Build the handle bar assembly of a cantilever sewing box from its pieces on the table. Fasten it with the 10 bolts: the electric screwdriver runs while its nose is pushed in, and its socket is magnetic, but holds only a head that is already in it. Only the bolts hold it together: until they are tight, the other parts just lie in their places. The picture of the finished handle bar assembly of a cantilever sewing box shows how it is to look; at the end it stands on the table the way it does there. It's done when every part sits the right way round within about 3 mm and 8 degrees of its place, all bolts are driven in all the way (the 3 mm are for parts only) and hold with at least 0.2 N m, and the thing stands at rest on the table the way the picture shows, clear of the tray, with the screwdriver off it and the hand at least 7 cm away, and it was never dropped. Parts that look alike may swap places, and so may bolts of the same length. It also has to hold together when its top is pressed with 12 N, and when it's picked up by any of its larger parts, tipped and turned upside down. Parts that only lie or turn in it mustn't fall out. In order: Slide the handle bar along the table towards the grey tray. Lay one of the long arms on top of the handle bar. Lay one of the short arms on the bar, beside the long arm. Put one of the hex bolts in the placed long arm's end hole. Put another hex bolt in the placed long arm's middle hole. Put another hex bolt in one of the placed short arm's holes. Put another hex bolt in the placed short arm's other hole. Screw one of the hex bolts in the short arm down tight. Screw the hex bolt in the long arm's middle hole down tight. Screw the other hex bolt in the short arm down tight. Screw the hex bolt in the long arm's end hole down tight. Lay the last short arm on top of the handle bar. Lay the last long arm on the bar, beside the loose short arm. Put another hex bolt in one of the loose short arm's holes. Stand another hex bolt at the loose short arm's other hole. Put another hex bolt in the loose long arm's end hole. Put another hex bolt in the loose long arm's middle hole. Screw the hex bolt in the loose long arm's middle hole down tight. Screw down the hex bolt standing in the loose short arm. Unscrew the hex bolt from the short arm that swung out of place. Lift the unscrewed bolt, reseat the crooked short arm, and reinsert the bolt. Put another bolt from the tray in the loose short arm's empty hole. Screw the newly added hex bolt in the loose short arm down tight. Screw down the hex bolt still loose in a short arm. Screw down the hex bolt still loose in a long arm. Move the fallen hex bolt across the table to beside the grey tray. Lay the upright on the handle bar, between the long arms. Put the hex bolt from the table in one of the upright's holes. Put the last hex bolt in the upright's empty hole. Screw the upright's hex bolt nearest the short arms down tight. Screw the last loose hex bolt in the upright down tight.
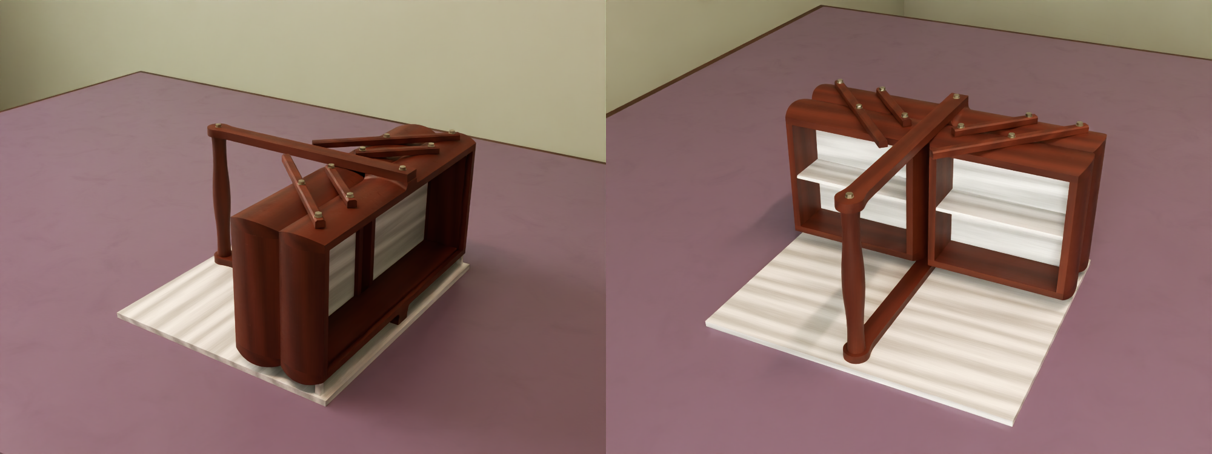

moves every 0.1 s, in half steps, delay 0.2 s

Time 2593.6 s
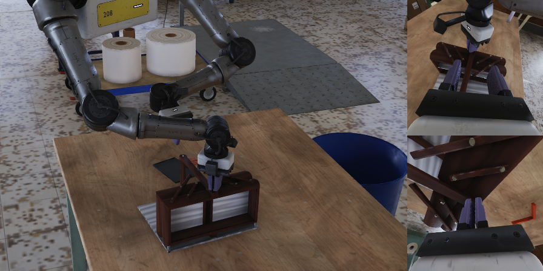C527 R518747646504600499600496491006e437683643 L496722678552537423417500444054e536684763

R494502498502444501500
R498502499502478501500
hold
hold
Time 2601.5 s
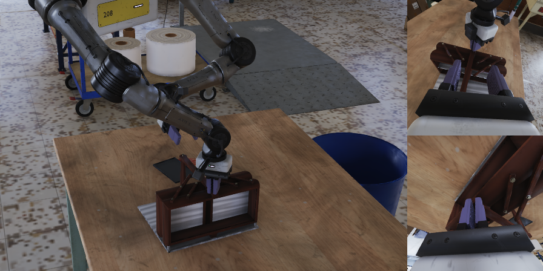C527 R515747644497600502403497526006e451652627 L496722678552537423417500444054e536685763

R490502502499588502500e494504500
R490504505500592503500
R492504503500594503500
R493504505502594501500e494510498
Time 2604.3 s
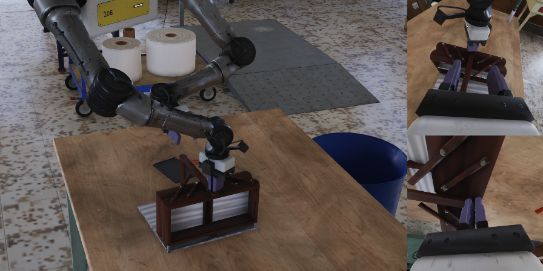C527 R519747644503600497562496422006e445665631 L496722678552537423417500444054e536684763

R495504496499534502500
R497502497500532503500e489522509
R500502500502530501500e475556529
R497502497500528500500e466572542
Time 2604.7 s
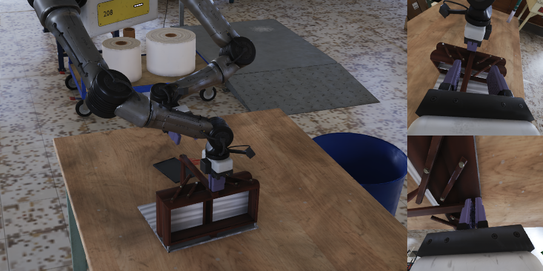C527 R518747644501600496541496409006e444667632 L496722678551537423417500444054e536684763

R495502496500518500500
hold
hold
hold
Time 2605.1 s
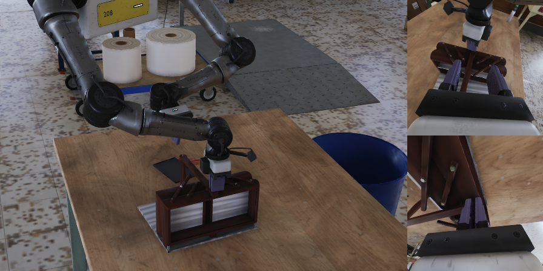C527 R518747644502600497532496405006e440676638 L496722678552537423417500444054e536684763

hold
R496502499
R496500499
R497500500
R498498499
R500496500
R500494500
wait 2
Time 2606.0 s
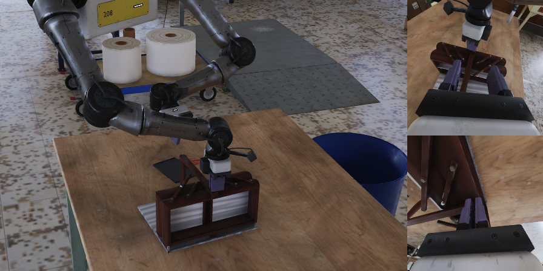C527 R518747644501600496531496405006e440676638 L495722678551537423417500444054e536684763

hold
hold
hold
hold
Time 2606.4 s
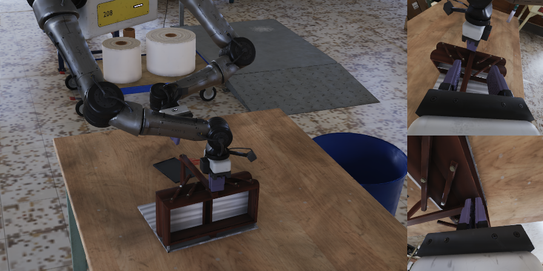C527 R518747644501600496531496405006e440676638 L495722678551537423417500444054e536684763

hold
hold
hold
hold
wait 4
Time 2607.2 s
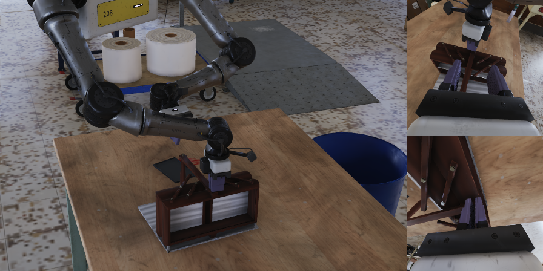C527 R518747644501600496531496405006e440676638 L495722678551537423417500444054e536684763

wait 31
R499498502500502500515
R499498502500502500508
hold
hold
hold
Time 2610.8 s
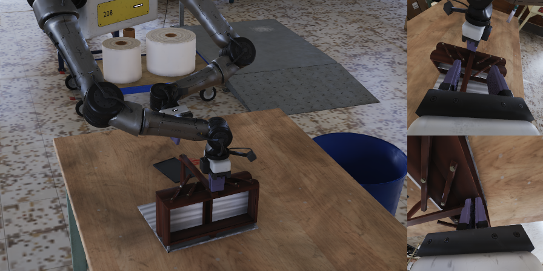C527 R518747644502600496531496405006e440676638 L496722678552537423417500444054e536684763

hold
hold
R500500497e498508506
R495500496
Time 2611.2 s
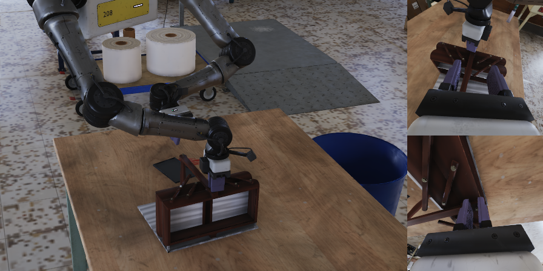C527 R518747644501600496531496405014e440676638 L495722678551537423417500444054e536684763

R491502498e489512506
R491500495500496500500
R494500498500460500500
R498500499500416500500
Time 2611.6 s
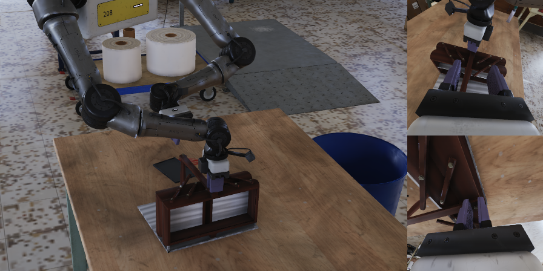C527 R516747643501600497535496407014e438678639 L495722678551538423417500444054e536684763

R500498500500390500500
R500498500500384500500
R500500500500384500500
R501500498500384500500e512476484
